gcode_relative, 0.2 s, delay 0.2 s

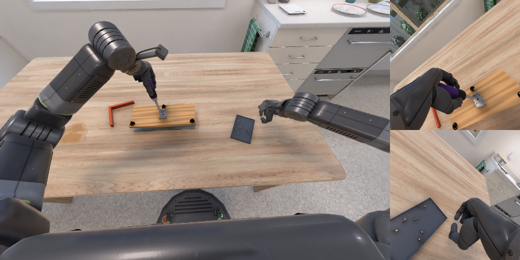R 469 -346 56, 0 1 -100, 99 -11 0, 1, tips 18 35 107, 18 59 107, 6 43 74, -10 40 66, -22 39 59. L 528 139 205, -4 -3 -100, -100 -3 4, 22, tips 16 -28 124, 23 -64 124, 6 -66 124, -11 -43 56, -22 -42 51. Base. Head -3 53. Camera 108 -7 555, 53 -3 -85, -6 -100 0

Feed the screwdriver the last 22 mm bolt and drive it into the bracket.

T1 G91 G1 X0.0 Y0.0 Z0.0 A0.0 B0.0 C0.0 S0.6
T2 G91 G1 X0.2 Y11.1 Z-2.1 A-4.6 B0.1 C0.0 S6.7
